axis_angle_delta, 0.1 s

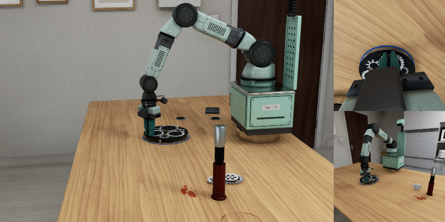R 490 -34 39, 0 1 -100, 70 -72 0, 11. Camera 613 1656 594, -11 -96 -26, -99 12 -2

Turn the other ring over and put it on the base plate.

position: -0.1 -0.1 -0.1; rotation: -0.67 0.74 0.00 0.5; gripper: 2.2
